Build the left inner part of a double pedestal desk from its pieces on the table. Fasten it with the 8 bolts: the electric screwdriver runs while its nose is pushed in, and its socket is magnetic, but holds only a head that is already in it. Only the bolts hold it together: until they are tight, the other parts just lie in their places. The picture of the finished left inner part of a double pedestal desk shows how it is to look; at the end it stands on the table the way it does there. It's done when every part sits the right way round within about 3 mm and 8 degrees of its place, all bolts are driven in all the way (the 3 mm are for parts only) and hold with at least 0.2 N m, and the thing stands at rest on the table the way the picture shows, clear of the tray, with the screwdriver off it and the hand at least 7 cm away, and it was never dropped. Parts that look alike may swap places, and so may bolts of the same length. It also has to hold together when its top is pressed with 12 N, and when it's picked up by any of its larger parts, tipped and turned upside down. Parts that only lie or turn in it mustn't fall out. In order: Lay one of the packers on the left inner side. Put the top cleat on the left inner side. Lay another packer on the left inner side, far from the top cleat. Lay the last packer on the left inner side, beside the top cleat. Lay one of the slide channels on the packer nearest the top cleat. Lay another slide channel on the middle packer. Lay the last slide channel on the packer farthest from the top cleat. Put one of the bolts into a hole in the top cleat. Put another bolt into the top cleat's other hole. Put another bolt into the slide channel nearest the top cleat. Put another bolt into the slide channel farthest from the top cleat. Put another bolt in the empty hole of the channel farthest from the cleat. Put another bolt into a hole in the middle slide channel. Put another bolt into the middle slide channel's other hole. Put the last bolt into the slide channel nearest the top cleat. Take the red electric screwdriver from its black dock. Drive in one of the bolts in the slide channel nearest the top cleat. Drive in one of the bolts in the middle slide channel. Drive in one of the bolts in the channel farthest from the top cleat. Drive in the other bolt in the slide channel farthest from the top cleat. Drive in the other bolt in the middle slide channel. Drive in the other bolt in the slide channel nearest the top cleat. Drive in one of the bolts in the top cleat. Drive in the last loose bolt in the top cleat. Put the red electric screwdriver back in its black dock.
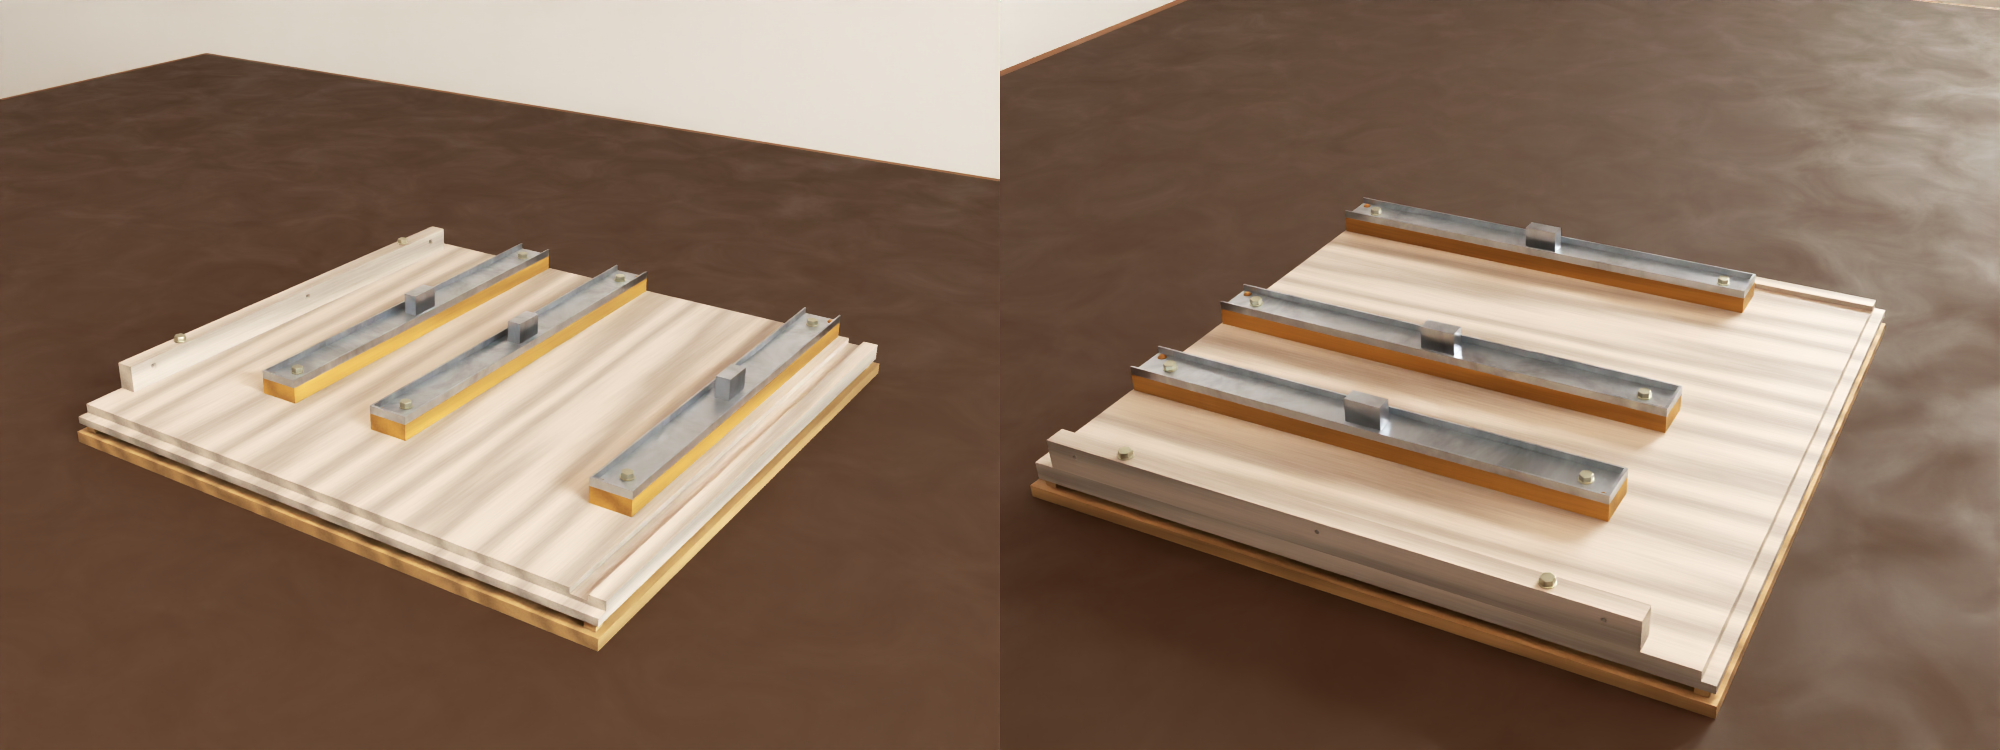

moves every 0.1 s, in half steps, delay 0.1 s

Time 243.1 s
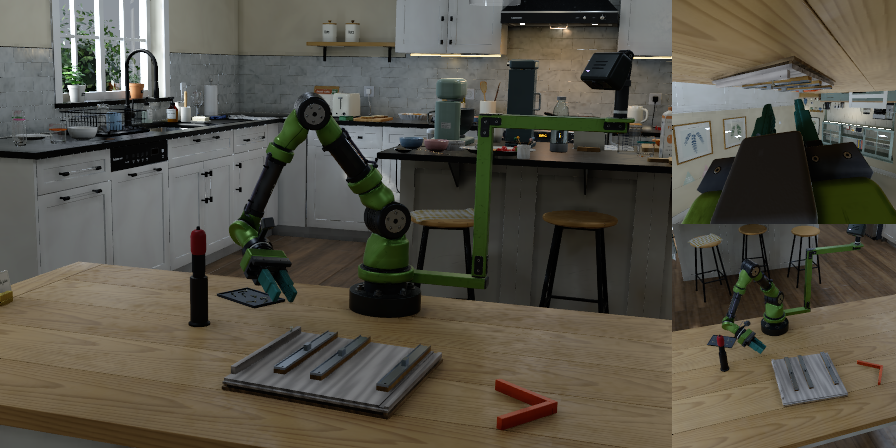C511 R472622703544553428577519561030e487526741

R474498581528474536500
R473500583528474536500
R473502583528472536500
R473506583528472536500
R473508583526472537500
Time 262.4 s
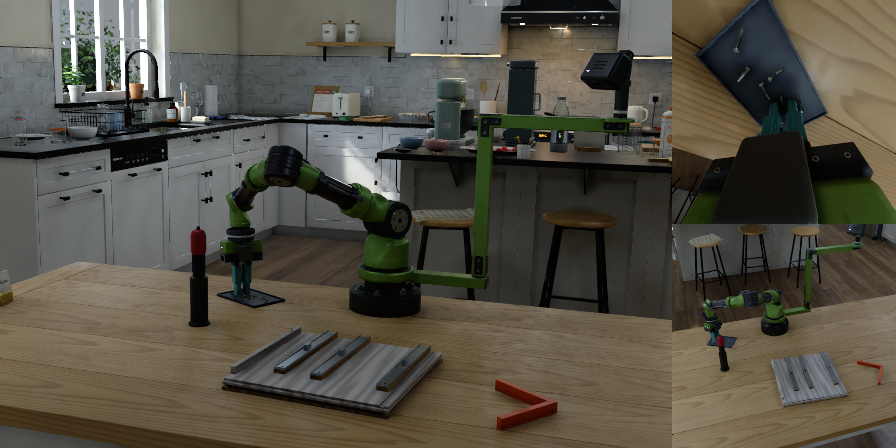C511 R442643779503600494407500463012e470556718

hold
hold
R500502500
hold
R500504500
R500506500
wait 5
R500504500
R500502500500498500488
R500500500
hold
hold
hold
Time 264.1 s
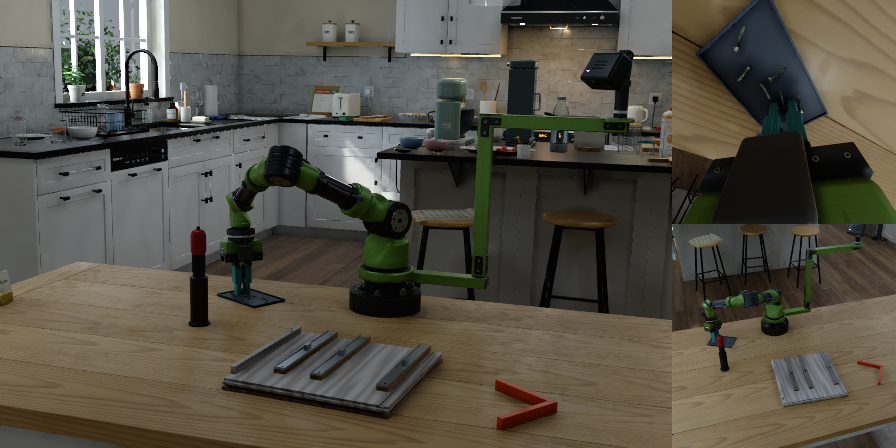C511 R442643779503600494408500462012e470556718

hold
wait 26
R500498500
R502494499
R501484497
R501470493499498503500
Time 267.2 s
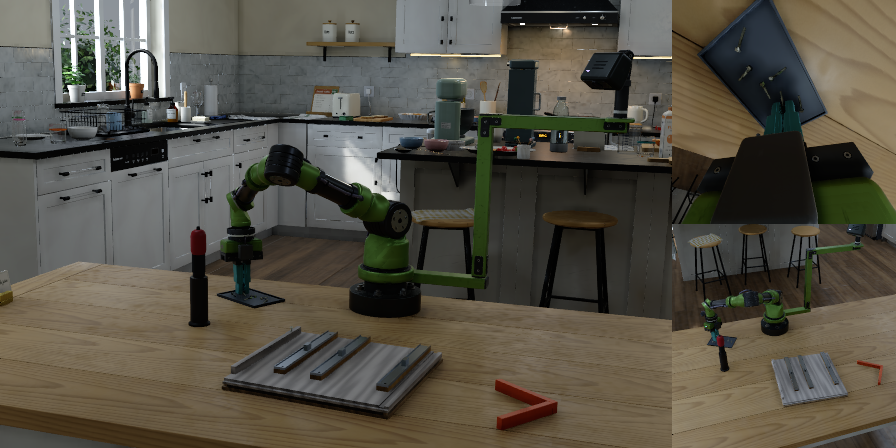C511 R442641779503600494408500462006e471555717

R500454487498494505500
R500438476496488511500
R498428463493482514500
R500428452491476518500
R499434441490472522500
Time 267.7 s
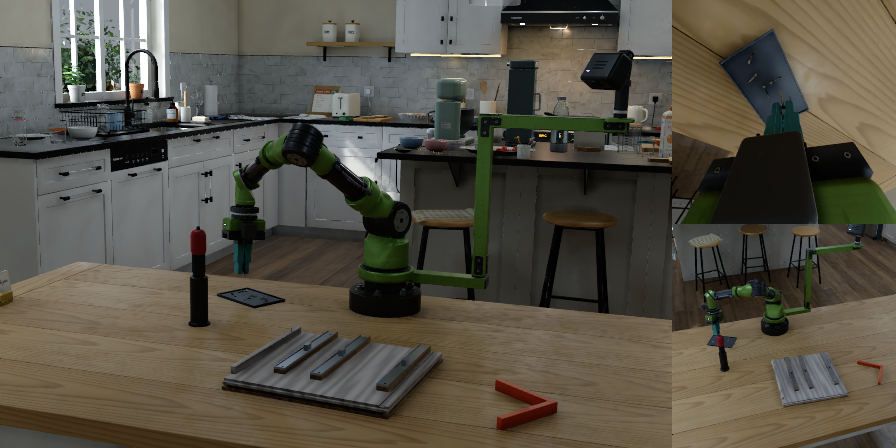C511 R442624770492599489414487450006e485541715

R502440428489468527500
R507448420488464530500
R508456417486462531500
R506464418486460531500
R508470413485460534500
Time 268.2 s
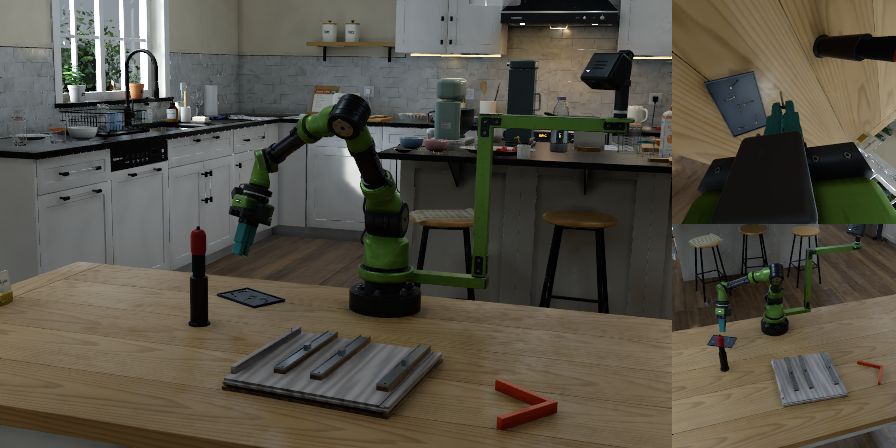C511 R443611749471591471443460428006e509527715

R511472409485460534500
R516476411485460534500
R519478412485458534500
R516482411485458534500
R511486411485460534500
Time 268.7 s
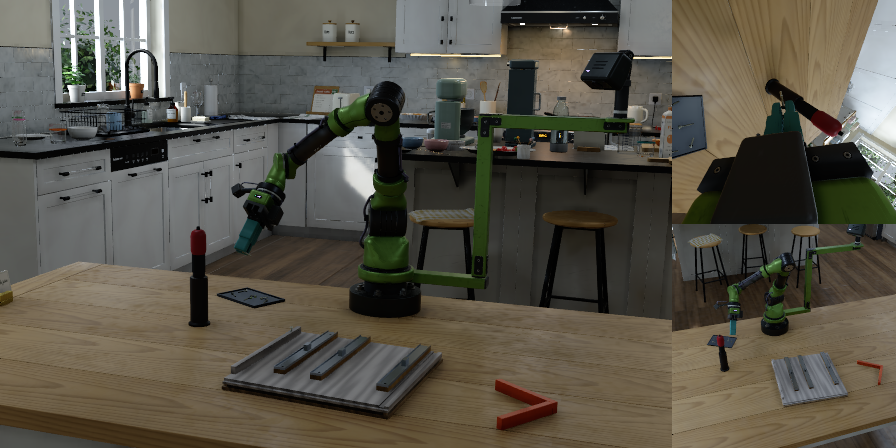C511 R447605727461576449485440422006e524522718

R510490412485460534500
R510492412485458534500e492478550
R512492413485458534500
R515494414486460535500
R517502413486460535500
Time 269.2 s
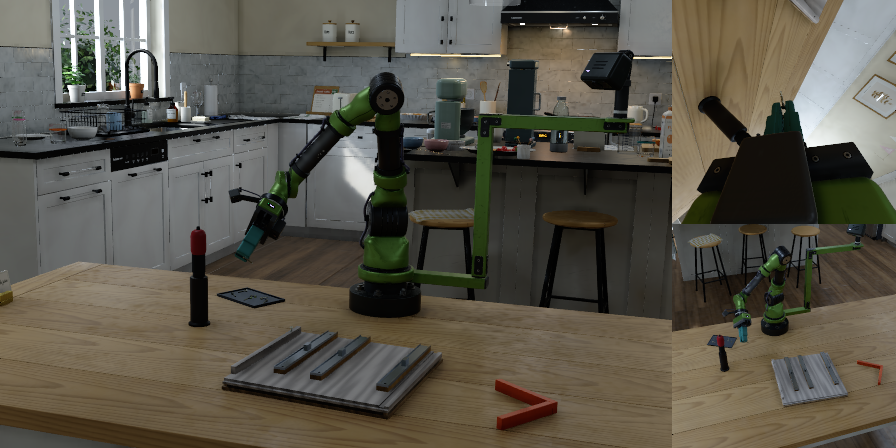C511 R450602700465553423540434437006e523517730

R519508414485460534500
R520512416485458534500
R520514416487458535500
R518514416487460533500e458544438
R520516416485460534500
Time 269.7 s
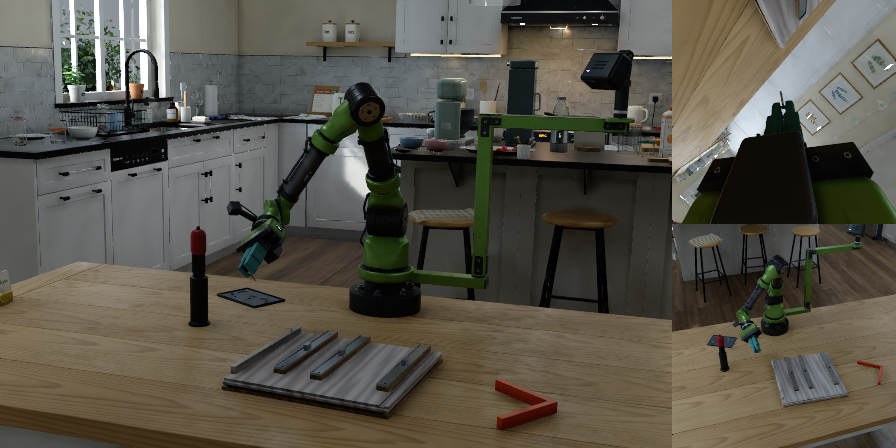C511 R455605679482535408576445464006e513523720

R523518417485458534500
R526518419485458534500
R525524420486460535500
R523532421487460535500
R521538422487462533500
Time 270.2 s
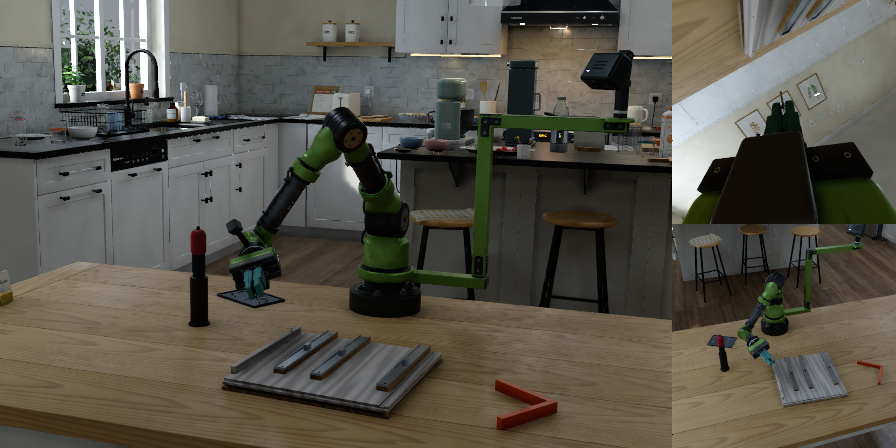C511 R461610656510521403596472504006e503535707

R520542429488464530500
R514546440489470525500
R509546454491478519500
R504536471495486513500
R502524486499492507500e496526486
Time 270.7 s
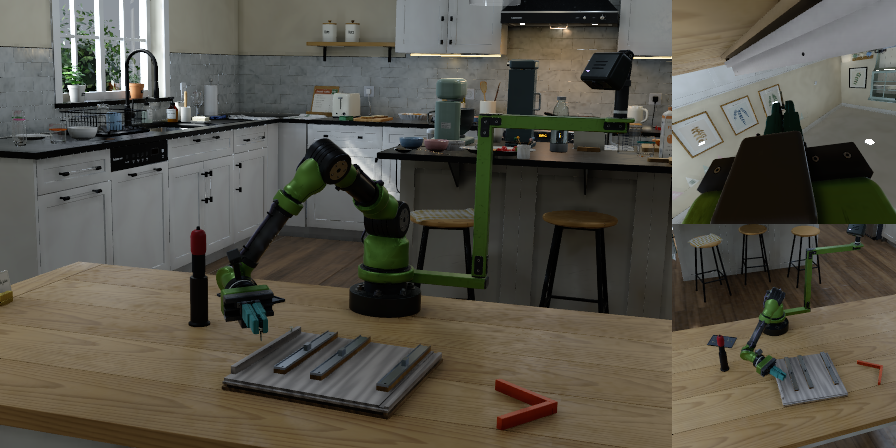C511 R465622639534516407594497534006e494552698

R502516495500496504500
R502508499
hold
hold
hold
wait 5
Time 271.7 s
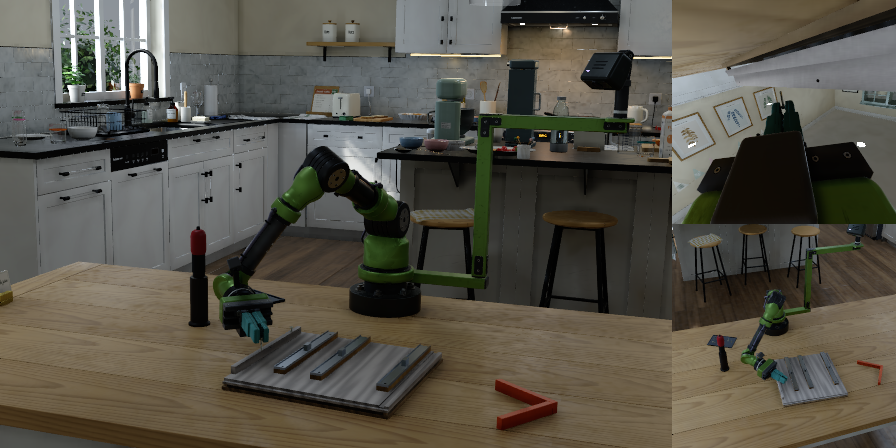C511 R466625638536516408593499536006e493555697

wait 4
R489502496
R475506489
R468508488
R468508488
R476506491
R487504495
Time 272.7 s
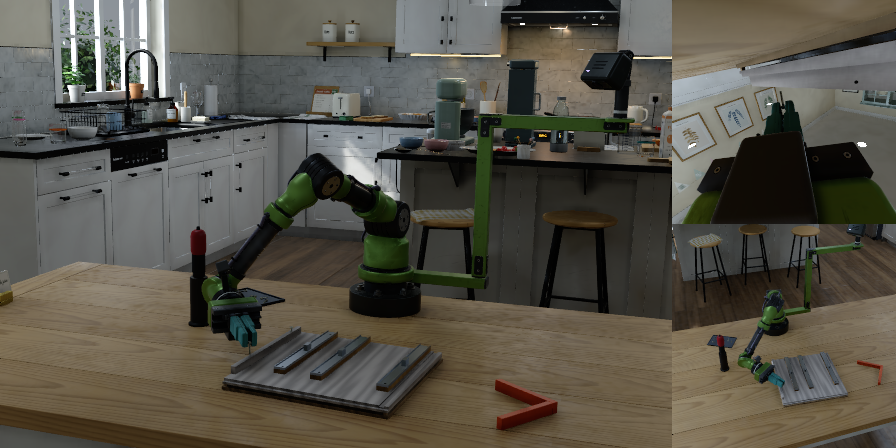C511 R459626635536516408593499536006e490560696

R495504498
R497508499
R500508500
R500508500
R500506500
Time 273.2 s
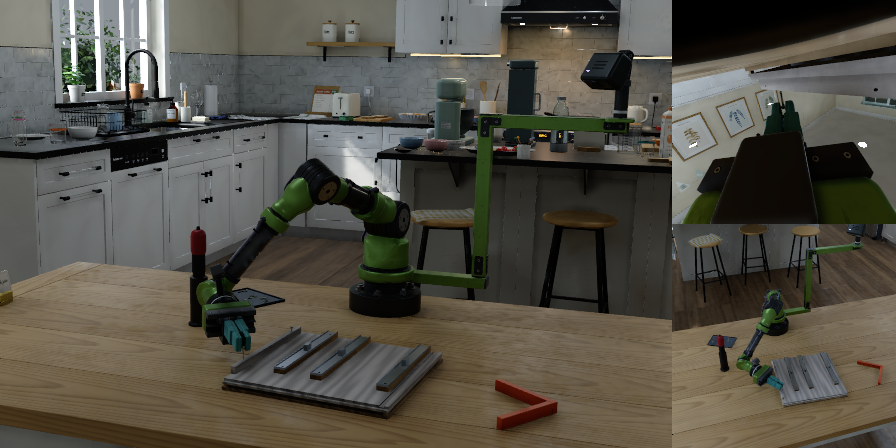C511 R458628635536516408593499536006e489561696

R500506500
hold
R500502500
hold
hold
hold
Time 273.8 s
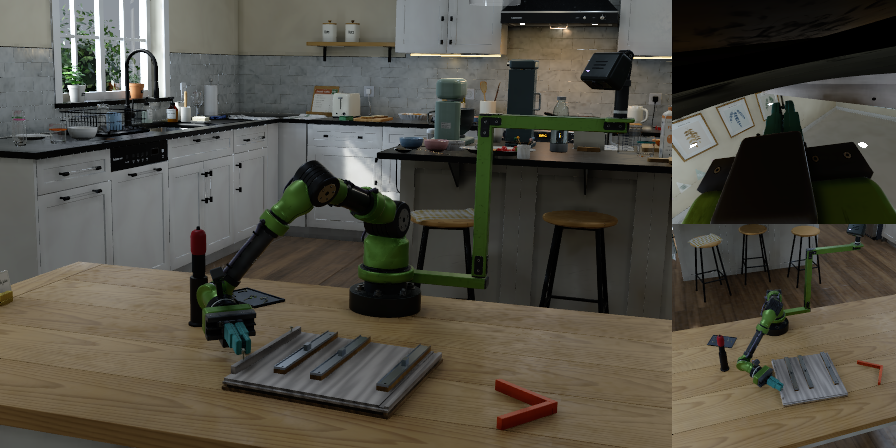C511 R458629635536516408593499536006e489562696

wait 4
R500502500
R500506500500500500514
R500508500500500500507
hold
hold
hold
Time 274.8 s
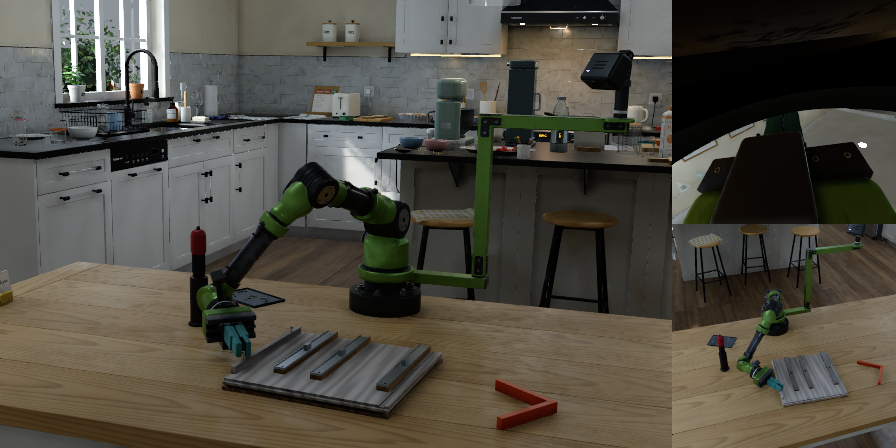C511 R458630635536516408593499536010e488563696

hold
hold
hold
hold
hold
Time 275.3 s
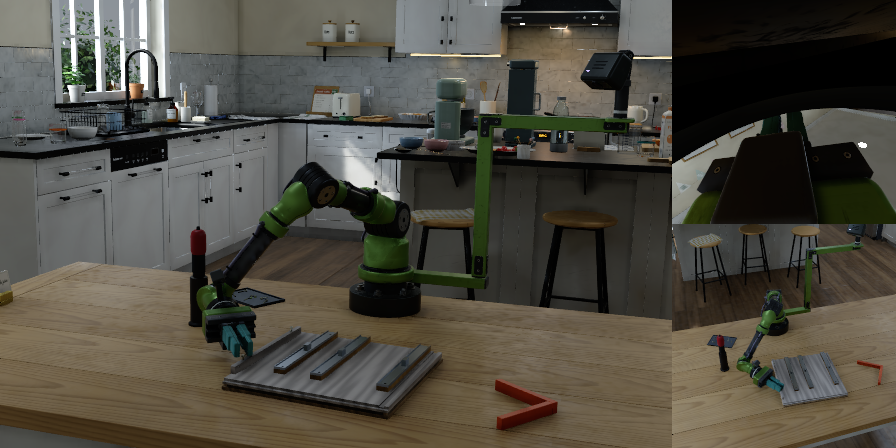C511 R458630635536516408593499536013e488563696

hold
hold
Re473482528
hold
hold
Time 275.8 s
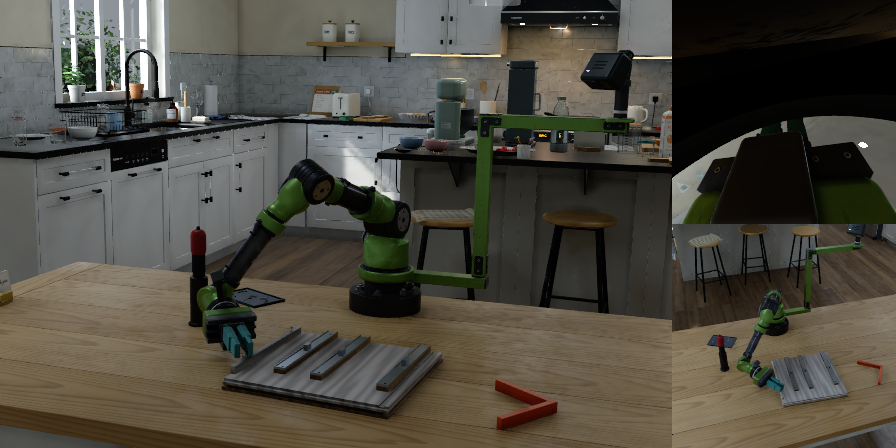C511 R458630635535516408593499536013e485560699

hold
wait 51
R501494502
R499488503
R503484512504502500500
R507480523508506503517
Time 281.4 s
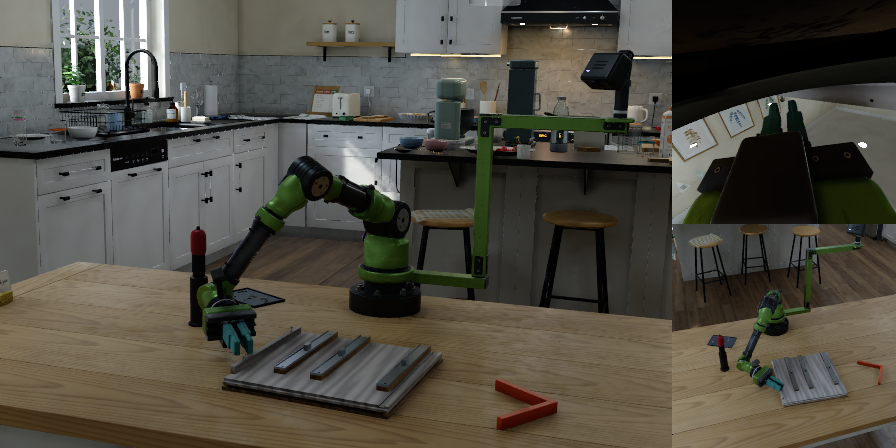C511 R458629635536516408593499536013e485559699

R510474540513510505500
R511472557520512504500
R514482573524514504500
R516492585527516505500
R515498590529518506500
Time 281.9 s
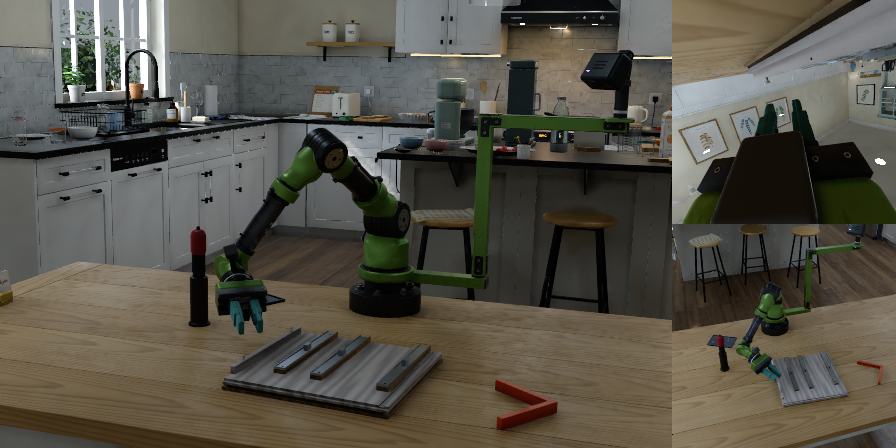C511 R461623651524534409597497524030e496540706

R513500593531520505500e554444530
R512500598533520504500
R512500601534520502500
R508500602534520502500
R505498601536520501500
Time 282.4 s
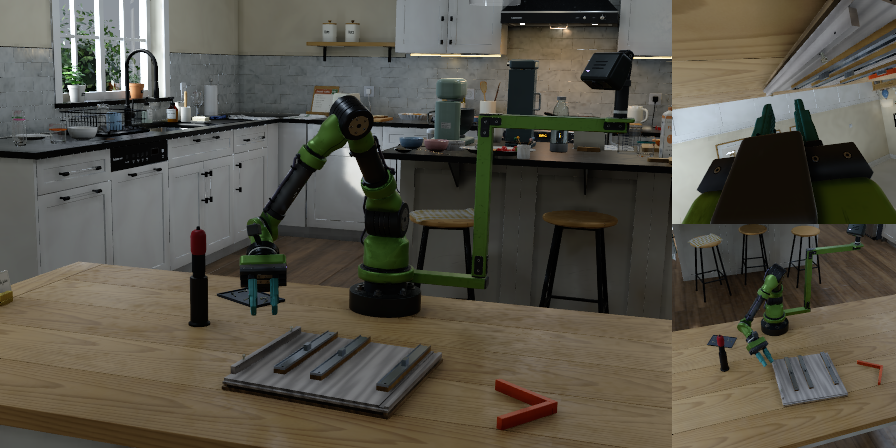C511 R464622674507557418600497506030e507528714

R502502605535522499500
R501506607534522497500e539468550
R498506609536520497500
R495506608536520497500
R493508609535522495500e525490519
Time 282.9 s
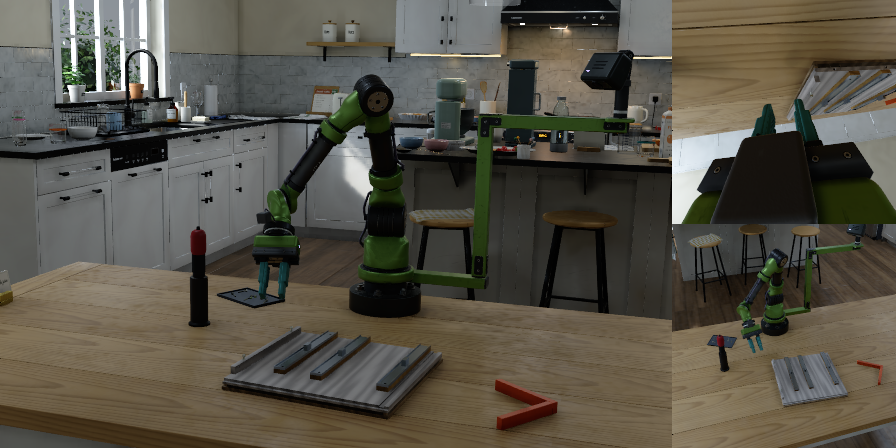C511 R465623706493582443599497483030e520516732

R494512606536522492500
R488510607535522490500
R480506609533520491500
R476508606533520491500
R477510601533520489500
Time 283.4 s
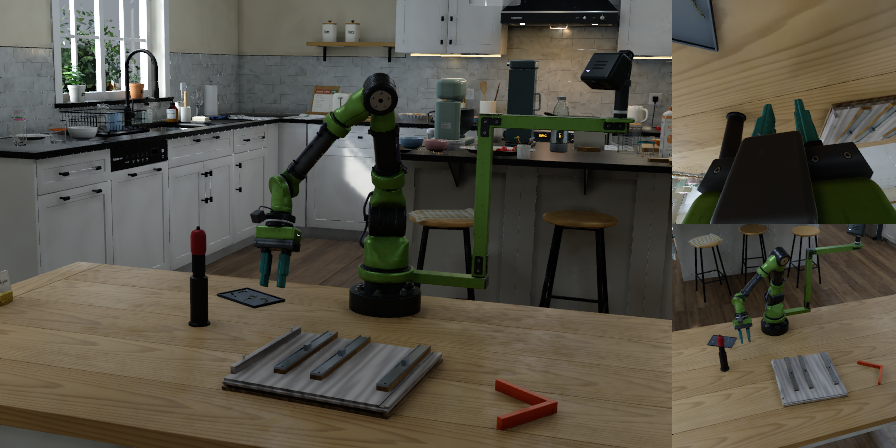C511 R463625735492596472593497463030e519519725

R474514596532518487500
R473518590530518488500
R476524582525516488500
R480530571520514491500
R483530554516510492500
